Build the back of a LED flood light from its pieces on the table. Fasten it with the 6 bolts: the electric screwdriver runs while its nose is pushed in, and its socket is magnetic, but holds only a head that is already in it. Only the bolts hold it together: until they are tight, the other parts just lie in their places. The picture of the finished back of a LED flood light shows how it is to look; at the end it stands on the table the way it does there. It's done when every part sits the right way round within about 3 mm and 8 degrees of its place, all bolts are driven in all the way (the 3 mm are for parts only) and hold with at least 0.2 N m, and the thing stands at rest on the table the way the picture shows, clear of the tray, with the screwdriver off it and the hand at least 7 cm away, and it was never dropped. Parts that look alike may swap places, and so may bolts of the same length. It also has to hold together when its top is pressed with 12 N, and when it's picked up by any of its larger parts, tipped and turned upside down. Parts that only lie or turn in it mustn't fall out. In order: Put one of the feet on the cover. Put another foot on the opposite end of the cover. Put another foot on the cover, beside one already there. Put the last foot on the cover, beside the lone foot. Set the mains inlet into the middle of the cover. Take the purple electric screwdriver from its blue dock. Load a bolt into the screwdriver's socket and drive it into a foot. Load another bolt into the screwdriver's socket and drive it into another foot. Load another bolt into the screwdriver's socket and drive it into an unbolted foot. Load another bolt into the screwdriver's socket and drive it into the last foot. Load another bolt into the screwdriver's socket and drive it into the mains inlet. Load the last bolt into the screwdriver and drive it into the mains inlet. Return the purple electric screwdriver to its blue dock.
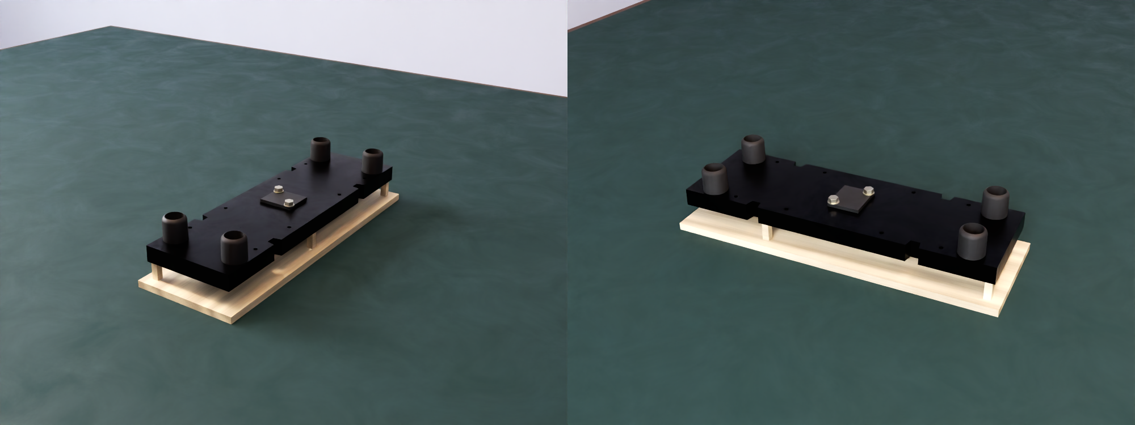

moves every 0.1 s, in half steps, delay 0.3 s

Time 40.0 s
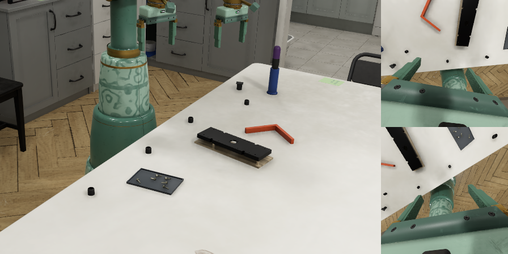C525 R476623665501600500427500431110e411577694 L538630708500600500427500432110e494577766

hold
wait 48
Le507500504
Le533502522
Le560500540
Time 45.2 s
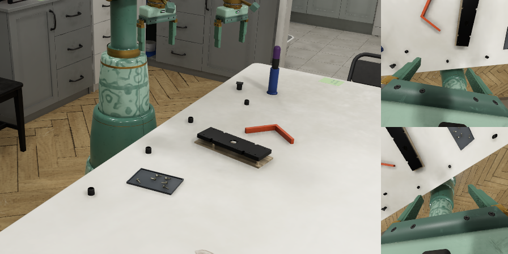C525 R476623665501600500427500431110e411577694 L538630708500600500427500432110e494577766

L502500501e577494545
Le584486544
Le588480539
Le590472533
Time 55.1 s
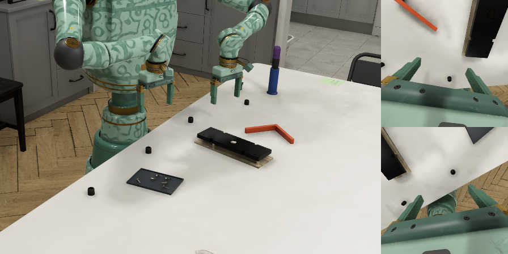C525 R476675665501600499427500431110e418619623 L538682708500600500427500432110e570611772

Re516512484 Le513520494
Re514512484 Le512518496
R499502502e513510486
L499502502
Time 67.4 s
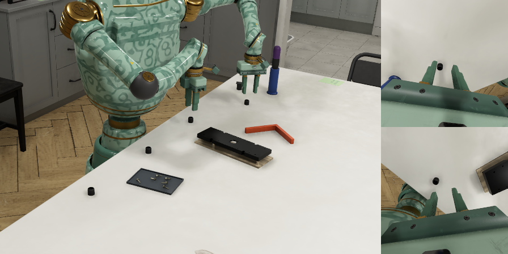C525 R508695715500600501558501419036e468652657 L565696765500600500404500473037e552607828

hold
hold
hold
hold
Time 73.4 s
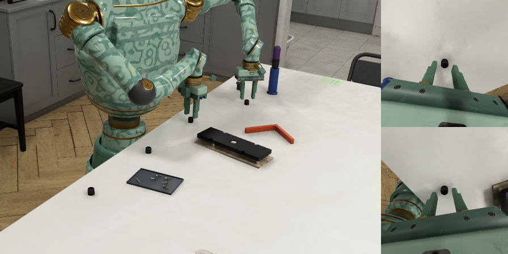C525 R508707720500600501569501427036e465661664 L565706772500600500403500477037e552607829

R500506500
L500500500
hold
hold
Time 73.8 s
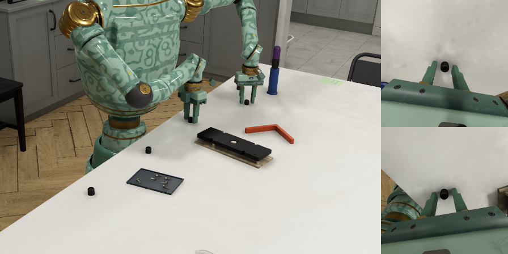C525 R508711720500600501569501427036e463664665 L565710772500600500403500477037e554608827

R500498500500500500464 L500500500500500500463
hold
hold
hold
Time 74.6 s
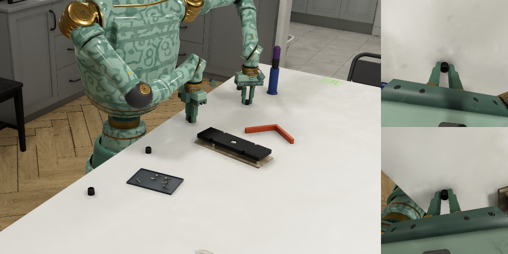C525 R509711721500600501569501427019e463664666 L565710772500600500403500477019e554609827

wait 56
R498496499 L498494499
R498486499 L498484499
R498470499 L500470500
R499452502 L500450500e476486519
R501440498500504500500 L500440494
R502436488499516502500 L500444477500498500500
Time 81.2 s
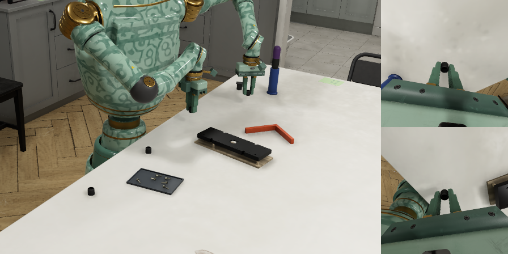C525 R508699719501600501565500424019e468656661 L565698770500600500403500476019e550605831

R518470424500576500500 L504492396500488500500
R518478424500576500500 L504492396498488499500
R518484422500578500500e480470453 L502492395498486499500
R519494420500578500500 L501492397498486499500
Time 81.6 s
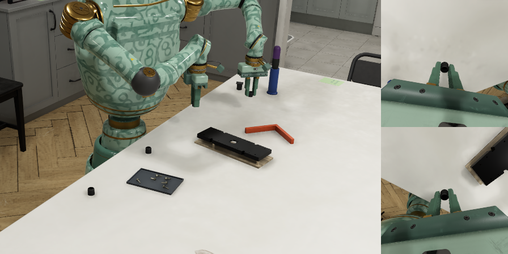C525 R511689707501600500527500404019e469646651 L566694753500600501405500469019e560613820

R519504420500576500500 L501494397500486500500e538526401
R518512424500572500500 L502494395500488500500
R515520431500564500500 L504492396498488499500
R511530449498548499500e479514488 L502490395498488499500
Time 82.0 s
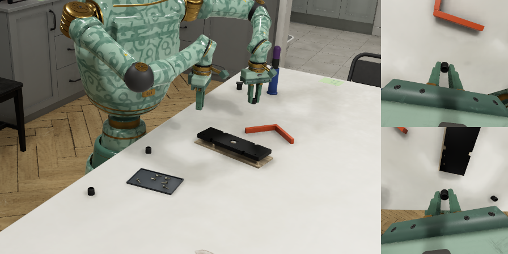C525 R514686691500600500471500404019e465639641 L567693731500600500409500460019e571621802

R506534470498530499500 L501492397498486499500
R503532486500514500500 L502492395499486497500
R499526496 L503494398499486497500
R498518499501500498500 L504492396498488499500
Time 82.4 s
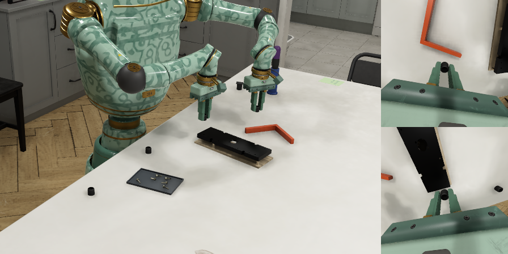C525 R517690678500600500432500427019e460639636 L567692709499600500413500451019e576625780

R499508502 L504492396498488499500
L503492398498486499500
R499500502 L503496398498486499500
L503496398498488499500
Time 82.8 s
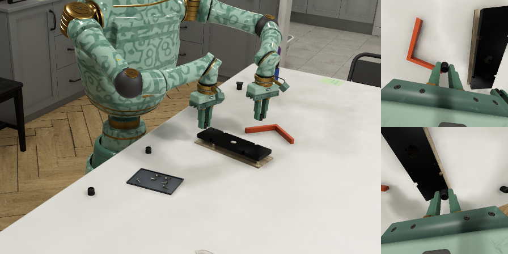C525 R518696676500600500427500431019e458643637 L568690687500600501418500443019e575626759

L502500408499490497500
L502510431499490497500
L503520454
L503528480
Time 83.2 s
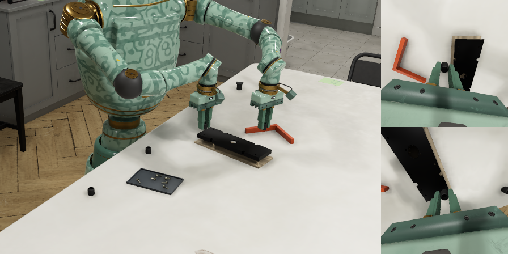C525 R518696676500600500427500431019e458643637 L569689665499600501424500435019e569626737

L502528494
L501520503
L501510503
hold
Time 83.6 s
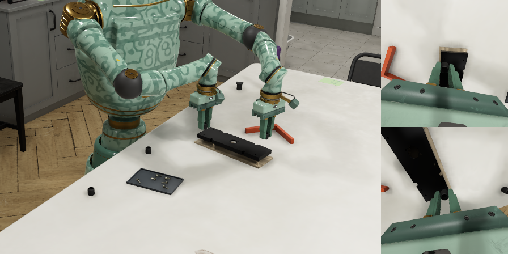C525 R518696676500600500427500431019e458644637 L569692654500600501427500432019e561628726

hold
hold
hold
hold
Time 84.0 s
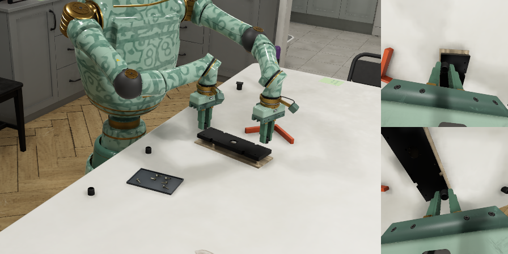C525 R518696676500600500427500431019e458644637 L569695654500600500427500432019e561630726

L497498501500498500500
hold
L500498500
L500500500
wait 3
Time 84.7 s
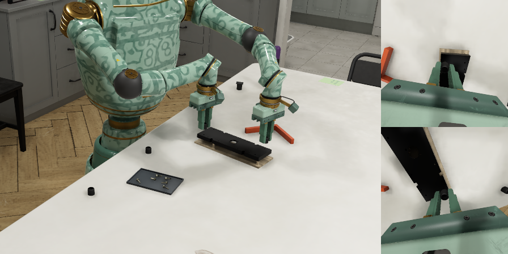C525 R518696676500600500427500431019e458644637 L569695654500600500427500431019e561630726

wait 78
R500504500 L499504502
R500512500 L499510502
R499520502 L499518502
R499522502 L500520500
R500520500 L500518500
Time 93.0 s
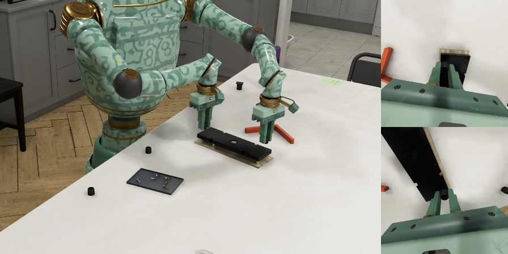C525 R518696676500600500427500431019e458644637 L569696654500600500427500432019e561630726

R500516500 L497514501
L499510502
R500504500 L499506502
hold
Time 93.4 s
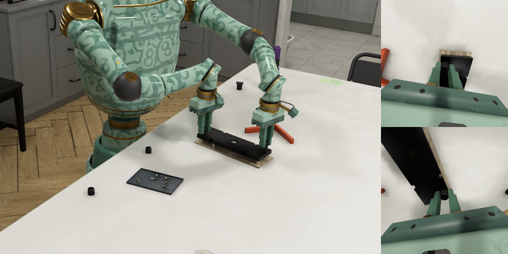C525 R518701676500600500427500431019e458646638 L569700654500600501427500432019e560632726

hold
hold
hold
hold
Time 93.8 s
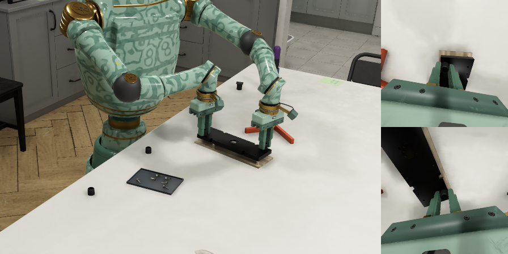C525 R518702676500600500427500431019e457647638 L569701655500600500427500431019e560633726

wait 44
R497500501500502500515 L500500500500500500515
hold
hold
hold
R500496500 L499494502
R500486500 L500486500
R496474499 L496476501
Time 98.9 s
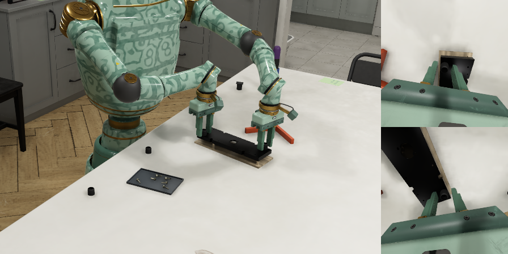C525 R518703676500600500427500432034e457647638 L569702654500600500427500432034e560633726

R489464490 L485464501500502500500
R474460476500504500500e482480473 L470462502500506500500
R455468457500510500500 L447474501500510500500
R441480444499512502500 L428490501500512500504
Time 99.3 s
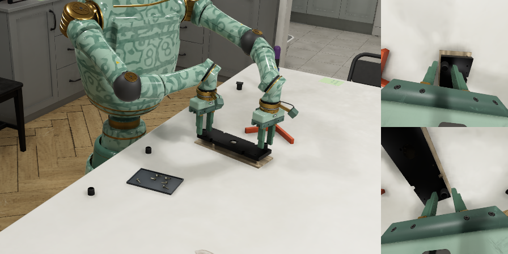C525 R518700676501600500427500432034e458646637 L569699654500600500427500431034e560632726

R433488435499512502500 L415500501502512501500
R430490432499514502500e421492452 L413502500501512503500
R428492431500514500500 L411502501499514502500
R430492432500514500500 L413500502500514500500
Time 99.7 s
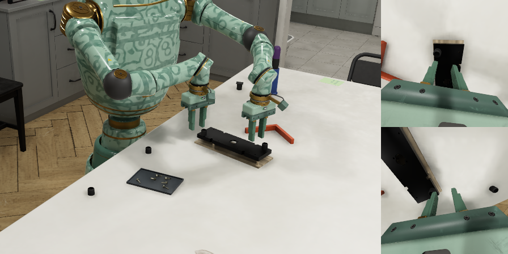C525 R509694668501600500423500436034e450642629 L559694655500600500423500436038e562629727

R430492432499514502500 L413502502500514500500
R430492432501514503500 L413502500500512500503
R432492434501514503500e413488481 L413502502502512501500
R432490434499514502500 L413500502502514501495
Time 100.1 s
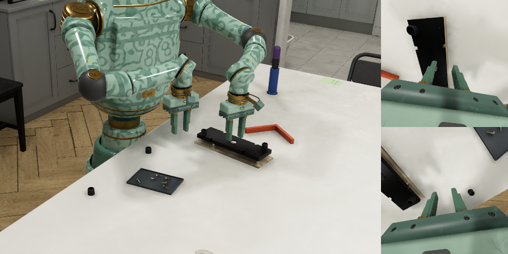C525 R495692654501600499417501444034e432640620 L541694655500600500417500444038e560630725

R432490432499514502500 L413500502499514502500
R432492432500514500500 L415502503499514502500
R430492432500514500500 L415502503500514500500
R430492432499512502500 L415500501500514500500
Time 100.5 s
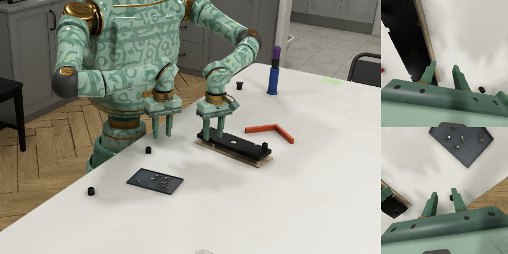C525 R481690640500600500412500452034e414636615 L523695655500600501413501451038e555631720

R432490432499512502500 L413500500500512500500
R432490434500514500500 L415502501500512500500
R432490432500514500500 L413502502499514502500
R432490432499514502500 L413502502499514502500
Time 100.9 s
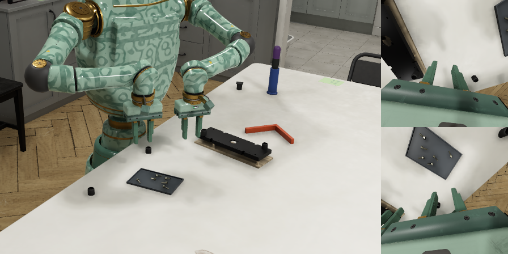C525 R467688625500600500408500461034e396632615 L505695655500600500408500461036e549631713

R434490433499514502500 L415504503500514500500
R440492441498512499500 L421506503500512500500
R455494457498508499500 L434512501500510500500
R473494474500506500500 L453520501499508502500
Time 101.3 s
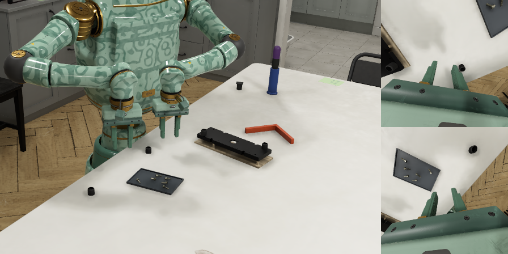C525 R453686611500600500405500470034e382626618 L487696655500600500405500469036e539632706

R489496488 L475522500
L489518501
L498510499500500500500
L500502500
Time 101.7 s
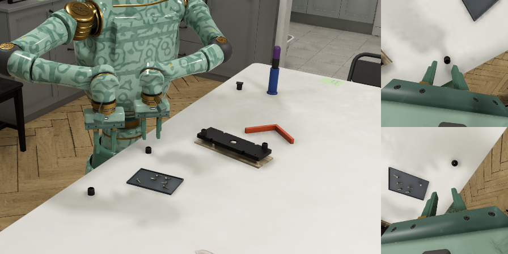C525 R443685602501600500403501477034e375623621 L473699656500600500403500477036e529634702

hold
hold
hold
hold
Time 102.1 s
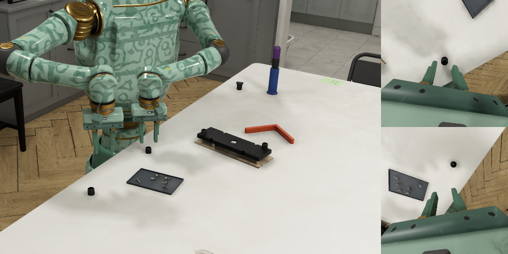C525 R443685601500600500403500477034e374623621 L472701655500600501403500477036e527636702

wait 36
L499500502
L499508502
L500516500
L500526500
L500530500
L500530500
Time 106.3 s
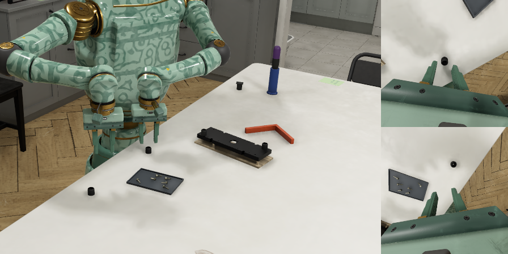C525 R443685601500600500403500477034e375623621 L472702656500600500403500477036e527636702

L499524502
L499516502
L500510500
L500504500
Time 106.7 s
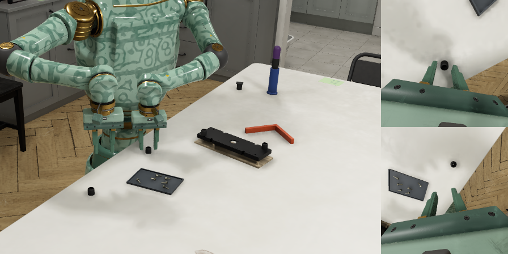C525 R443685601500600500403500477034e375623621 L472708655500600501403500477036e526640703

hold
hold
L500500500500500500464
hold
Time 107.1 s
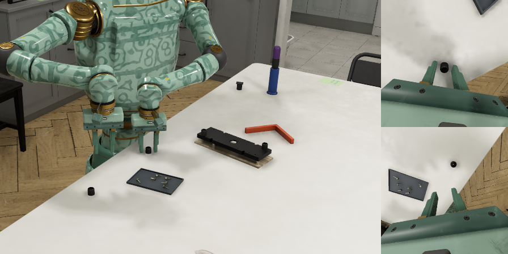C525 R443685601500600500403500477034e375623621 L472710655500600501403500477036e525641703

hold
hold
hold
L499498502
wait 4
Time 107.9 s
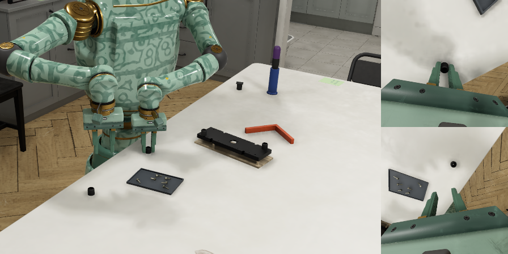C525 R443685601500600500403500477034e375623621 L472710655500600501403500477019e525641703

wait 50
R497504497 L500492500
R493510489499500502505 L500480500
R485520476 L502460501
R480530466500500500500 L503440503
R476538458 L515438499500496500500
R473540455 L535446495500494500500
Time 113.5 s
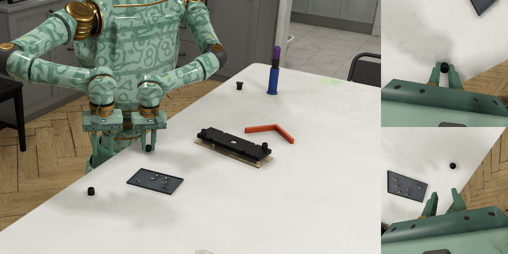C525 R442686600500600500403500477034e375623621 L472708655500600500403500477019e526640703

R476542460498500499497 L564462492500490500500
R483544469 L588478490501486498500
R491536482 L601488488503482499500
R496526492 L606490487500482500500
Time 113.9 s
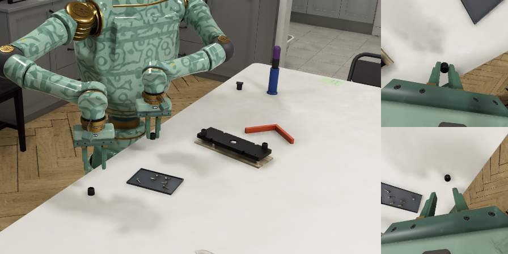C525 R437694591500600500403500477037e374625621 L477696655499600500403499475019e531633702

R498514499 L608490486500482500500
L606490486500482500500
L606490486500482500500
L606490487501482498500
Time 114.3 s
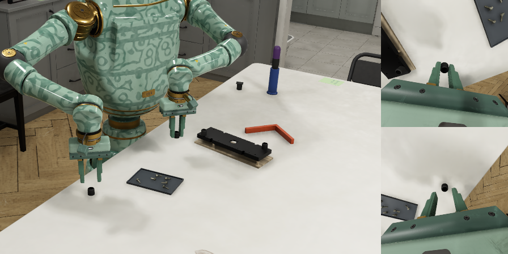C525 R435701587500600499403500477036e375628621 L495693652500600500407500464019e542630708

L608490488501480498500
L606492487498480499500
L606492486498482499500
L606490486501482498500
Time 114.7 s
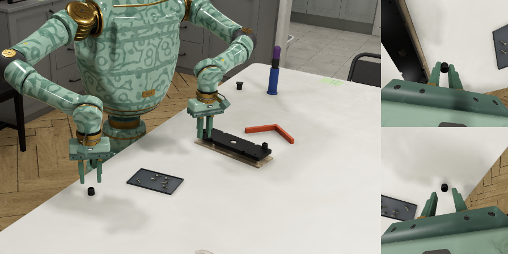C525 R435702587500600499403500477036e375628621 L520691649500600501413500451019e551628714

L606490486501482498500
L603492484498482499500
L587500487498486499500
L566512491499490497500
